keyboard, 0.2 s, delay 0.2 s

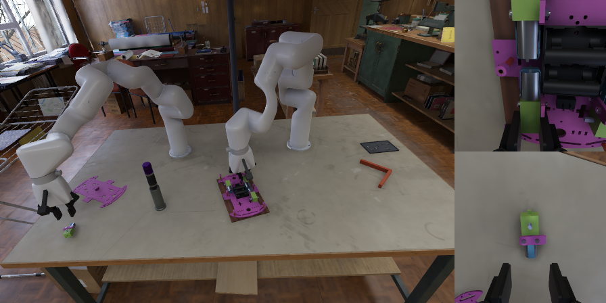R -672 638 618, 2 99 -11, -97 -1 -25, 40. L 19 663 804, 8 99 14, -96 11 -26, 18. Camera 724, -4 55 83, 100 8 0

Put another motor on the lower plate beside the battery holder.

L> d1 f2 w3 k4 j2 x18
